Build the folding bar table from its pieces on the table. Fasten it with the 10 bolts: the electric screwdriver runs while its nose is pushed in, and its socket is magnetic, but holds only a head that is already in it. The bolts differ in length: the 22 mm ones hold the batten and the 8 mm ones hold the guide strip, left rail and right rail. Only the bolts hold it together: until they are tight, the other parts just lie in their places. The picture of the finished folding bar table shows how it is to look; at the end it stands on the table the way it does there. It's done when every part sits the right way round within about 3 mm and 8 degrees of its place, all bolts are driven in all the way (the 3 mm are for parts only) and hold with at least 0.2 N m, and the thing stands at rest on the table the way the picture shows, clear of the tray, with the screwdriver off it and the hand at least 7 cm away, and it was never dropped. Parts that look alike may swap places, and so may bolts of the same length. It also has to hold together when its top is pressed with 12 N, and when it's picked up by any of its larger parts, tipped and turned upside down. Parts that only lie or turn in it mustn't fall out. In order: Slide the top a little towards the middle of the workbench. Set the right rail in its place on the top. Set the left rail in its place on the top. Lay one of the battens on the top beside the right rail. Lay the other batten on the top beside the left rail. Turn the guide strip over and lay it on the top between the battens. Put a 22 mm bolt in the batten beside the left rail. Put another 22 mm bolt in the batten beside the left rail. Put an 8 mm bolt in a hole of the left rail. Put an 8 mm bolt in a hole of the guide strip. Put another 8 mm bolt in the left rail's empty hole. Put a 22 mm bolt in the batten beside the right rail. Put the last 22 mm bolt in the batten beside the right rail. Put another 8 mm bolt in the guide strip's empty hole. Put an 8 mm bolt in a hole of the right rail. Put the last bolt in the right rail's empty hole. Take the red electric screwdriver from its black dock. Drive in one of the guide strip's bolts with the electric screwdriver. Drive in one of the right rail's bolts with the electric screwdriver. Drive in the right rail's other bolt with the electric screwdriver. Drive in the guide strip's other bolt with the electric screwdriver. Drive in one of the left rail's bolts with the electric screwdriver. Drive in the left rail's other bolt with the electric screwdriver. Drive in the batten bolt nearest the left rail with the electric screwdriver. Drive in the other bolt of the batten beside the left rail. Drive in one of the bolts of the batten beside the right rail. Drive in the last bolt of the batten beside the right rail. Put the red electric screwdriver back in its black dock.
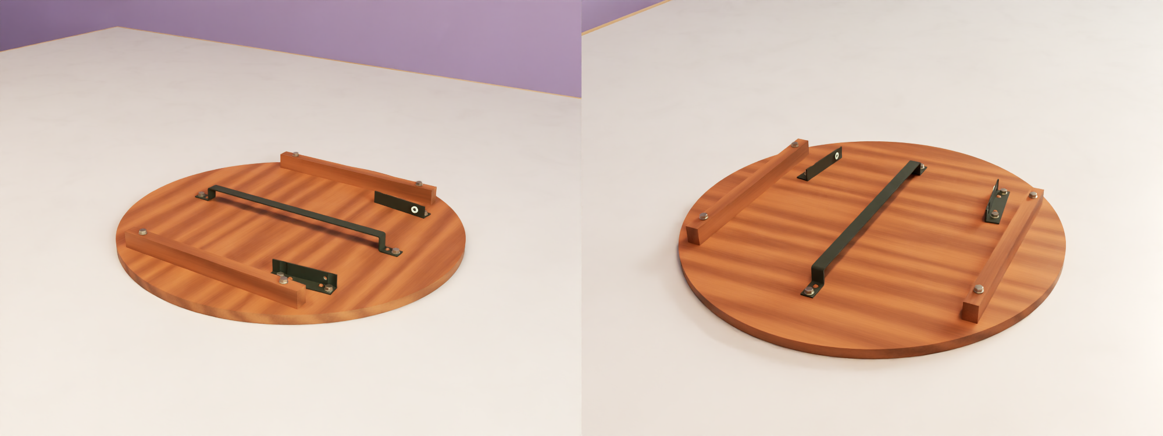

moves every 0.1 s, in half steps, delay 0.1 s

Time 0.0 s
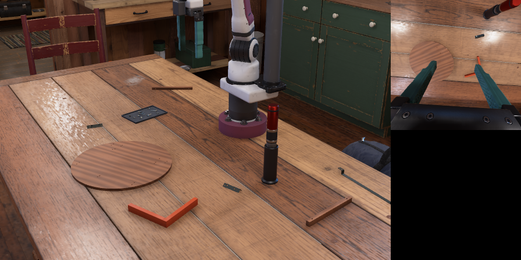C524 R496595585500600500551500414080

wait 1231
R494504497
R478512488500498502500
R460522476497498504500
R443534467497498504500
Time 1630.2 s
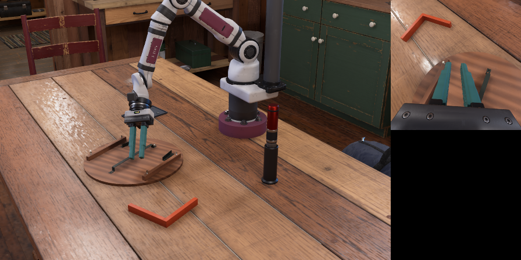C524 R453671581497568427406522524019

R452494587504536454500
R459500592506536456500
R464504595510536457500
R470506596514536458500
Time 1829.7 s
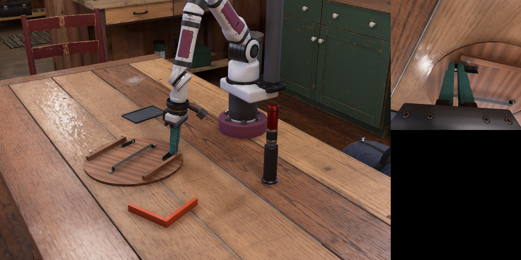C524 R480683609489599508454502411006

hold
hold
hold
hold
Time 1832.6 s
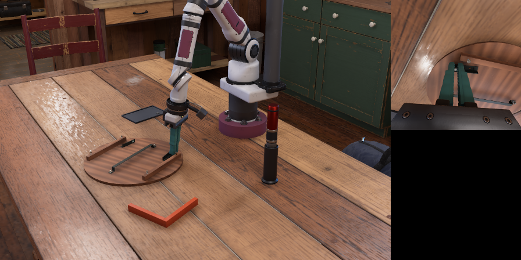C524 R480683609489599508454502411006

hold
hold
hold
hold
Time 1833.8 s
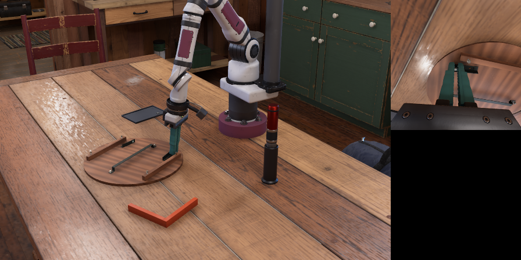C524 R480683609489599508454502411006

hold
hold
hold
hold
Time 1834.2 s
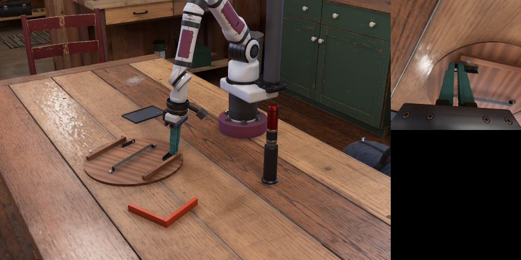C524 R480683609489599508454502411006

hold
hold
hold
hold
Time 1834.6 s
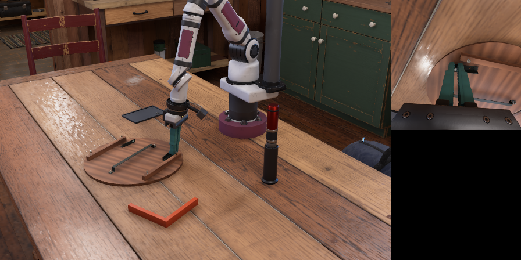C524 R480683609489599508454502411006

hold
hold
hold
hold
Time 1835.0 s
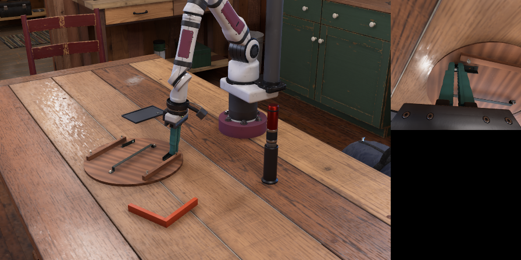C524 R480683609489599508454502411006

hold
hold
hold
hold
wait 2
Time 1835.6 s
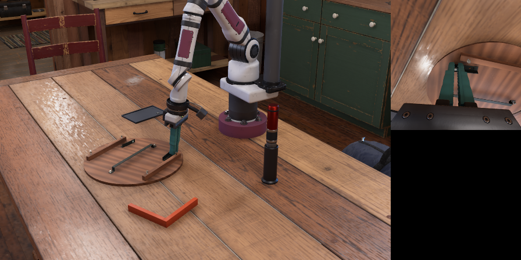C524 R480683609489599508454502411006

hold
hold
hold
hold
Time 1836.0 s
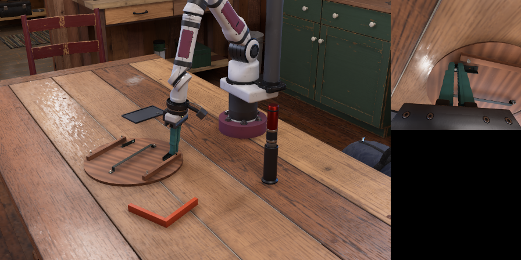C524 R480683609489599508454502411006

hold
hold
hold
hold
hold
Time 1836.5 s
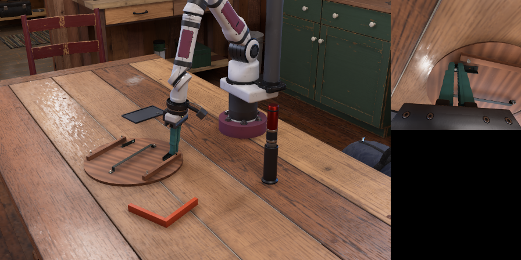C524 R480683609489599508454502411006

hold
hold
hold
hold
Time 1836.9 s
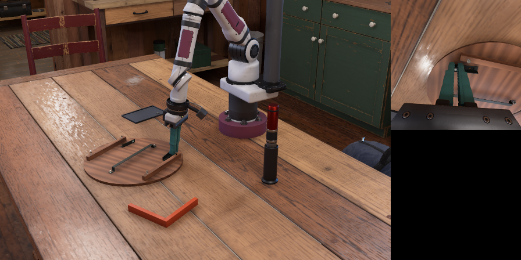C524 R480683609489599508454502411006

hold
hold
hold
hold
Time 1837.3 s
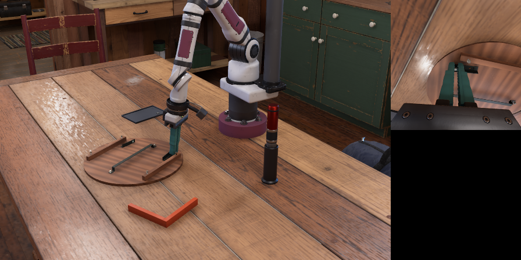C524 R480683609489599508454502411006

hold
hold
hold
hold
hold
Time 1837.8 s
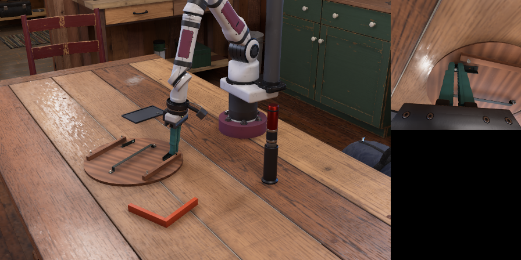C524 R480683609489599508454502411006

hold
hold
hold
hold
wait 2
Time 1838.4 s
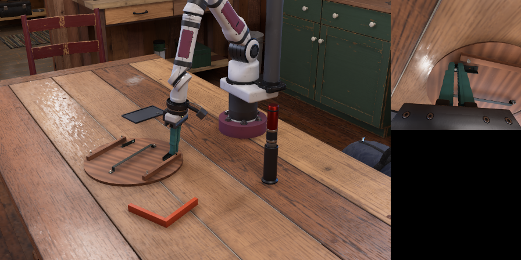C524 R480683609489599508454502411006

hold
hold
hold
hold
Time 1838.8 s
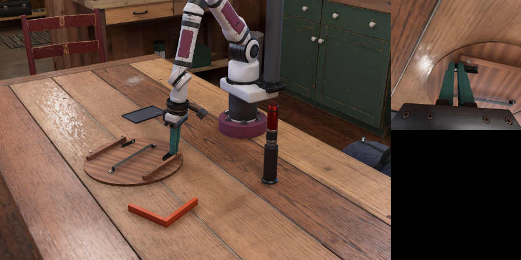C524 R480683609489599508454502411006

hold
hold
hold
hold
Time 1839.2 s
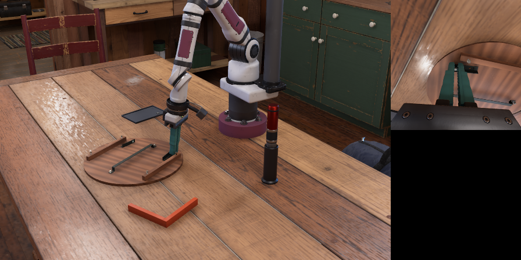C524 R480683609489599508454502411006

hold
hold
hold
hold
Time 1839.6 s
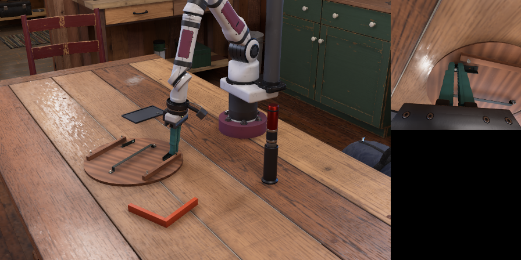C524 R480683609489599508454502411006

hold
hold
hold
hold
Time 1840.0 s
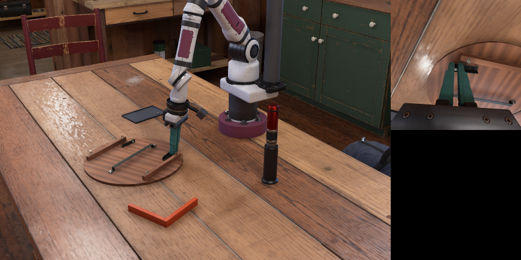C524 R480683609489599508454502411006

hold
hold
hold
R500498500
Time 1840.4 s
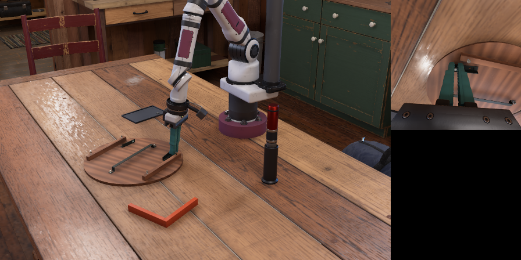C524 R480683609489599508454502411006

R500496500
hold
hold
hold
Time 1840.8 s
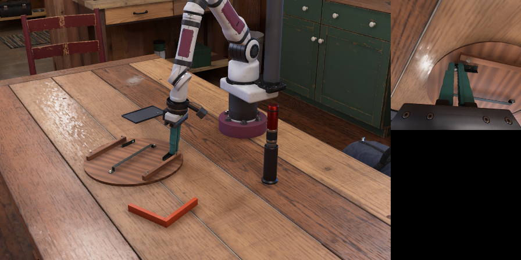C524 R480683609489599508454502411006

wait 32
R502500500495500503500
R502500500491500504500
hold
hold
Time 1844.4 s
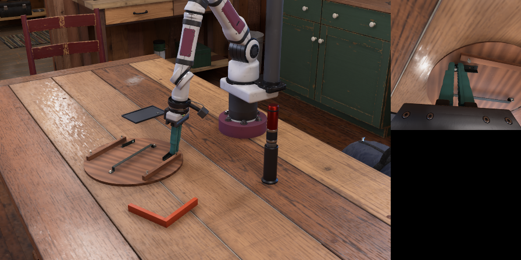C524 R481683609487599504454498411006

hold
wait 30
R500500502500500502500
R500500502501500506500
R502500500501500506500
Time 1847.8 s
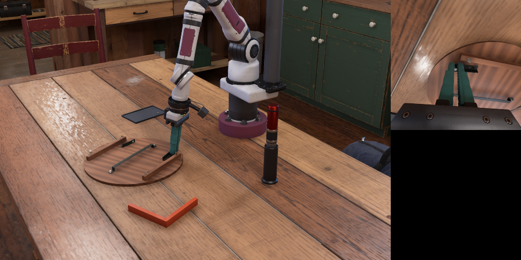C524 R481683609487599504454497411006

hold
hold
hold
hold
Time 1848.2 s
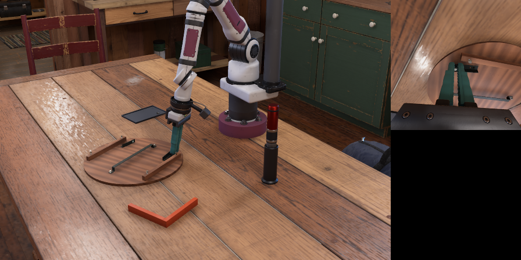C524 R481683609484599504454496411006

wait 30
R500502500
R500504498
hold
R500502500
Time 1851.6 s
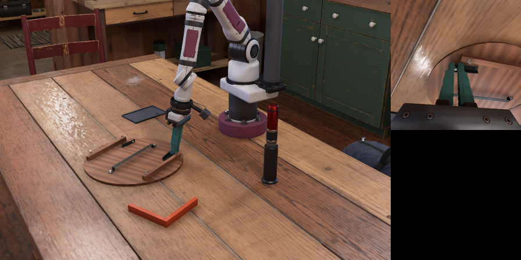C524 R481683609484599504454496411006

R498502500
R498504500
R500506500
R500500500
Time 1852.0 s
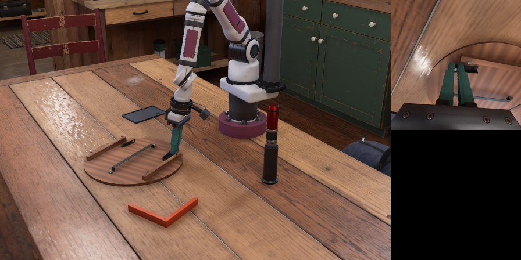C524 R481683609484599504454496411006

hold
hold
hold
hold
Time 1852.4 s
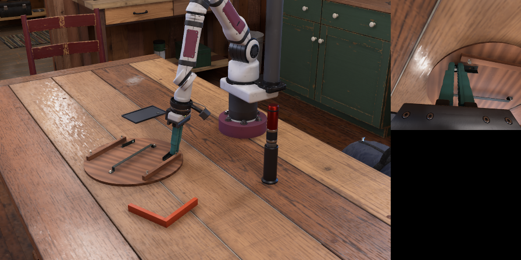C524 R481683609484599504454496411006

hold
hold
hold
hold
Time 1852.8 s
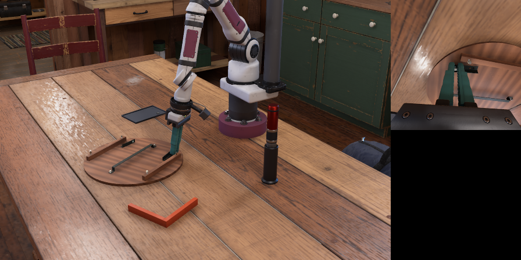C524 R481683609484599504454496411006

hold
hold
hold
hold
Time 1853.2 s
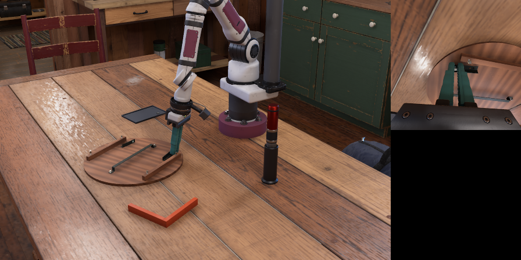C524 R481683609484599504454496411006

hold
hold
hold
hold
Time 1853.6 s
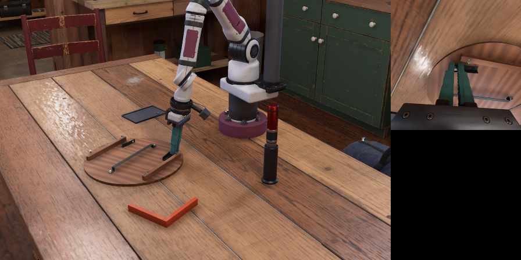C524 R481683609484599504454496411006

hold
hold
hold
hold
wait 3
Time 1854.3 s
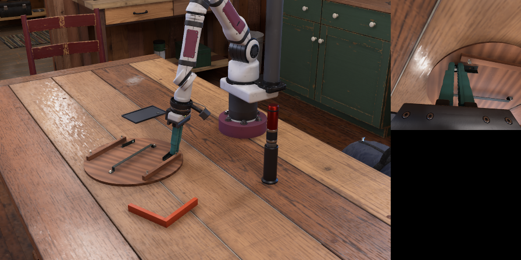C524 R481683609484599504454496411006

hold
hold
hold
hold
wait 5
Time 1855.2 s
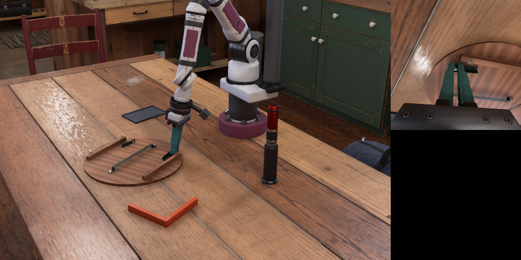C524 R481683609484599504454496411006

hold
hold
hold
hold
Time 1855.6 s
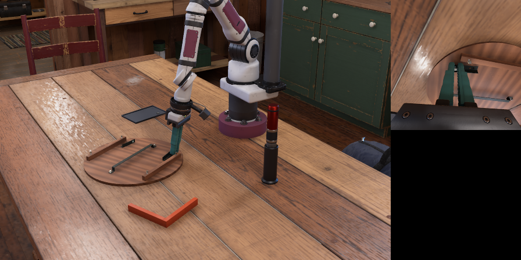C524 R481683609484599504454496411006

hold
hold
hold
hold
hold
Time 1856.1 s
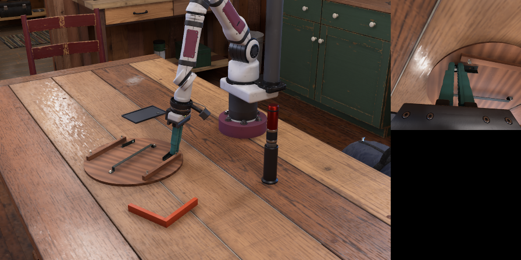C524 R481683609484599504454496411006

hold
hold
hold
hold
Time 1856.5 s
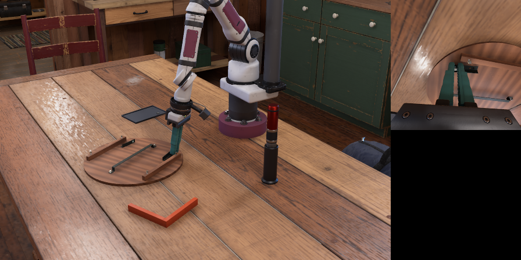C524 R481683609484599504454496411006

hold
hold
hold
hold
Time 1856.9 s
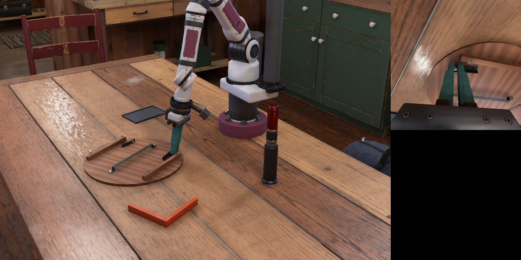C524 R481683609484599504454496411006

hold
hold
hold
hold
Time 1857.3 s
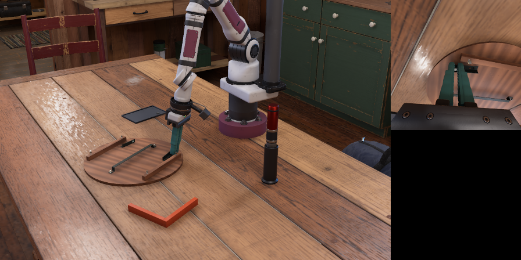C524 R481683609484599504454496411006

hold
hold
hold
hold
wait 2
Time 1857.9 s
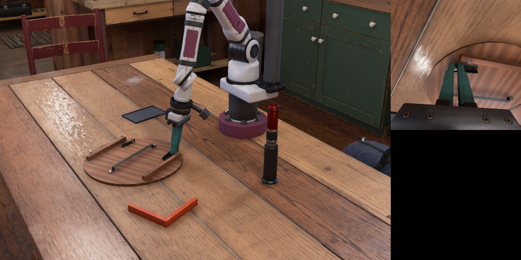C524 R481683609484599504454496411006

hold
hold
hold
hold
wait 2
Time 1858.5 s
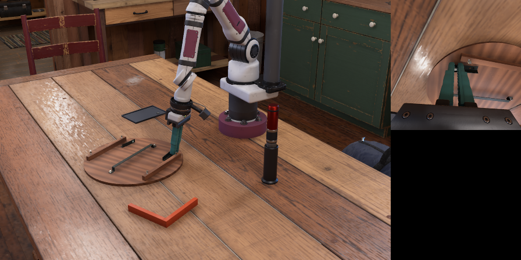C524 R481683609484599504454496411006

hold
hold
hold
hold
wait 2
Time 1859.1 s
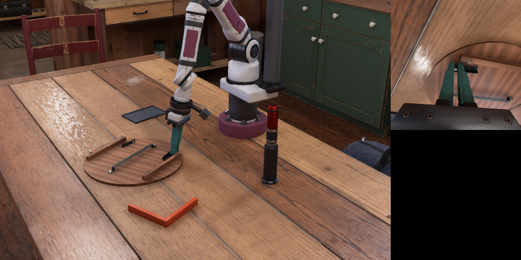C524 R481683609484599504454496411006

hold
hold
hold
hold
hold
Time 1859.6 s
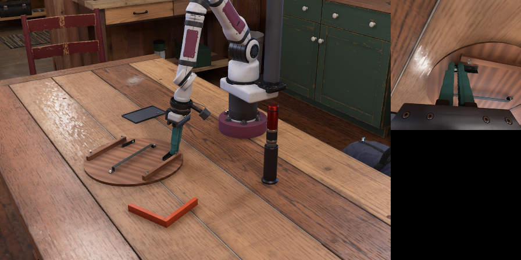C524 R481683609484599504454496411006

hold
hold
hold
hold
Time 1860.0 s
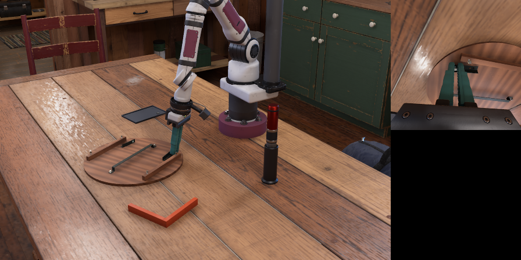C524 R481683609484599504454496411006

hold
hold
hold
hold
hold
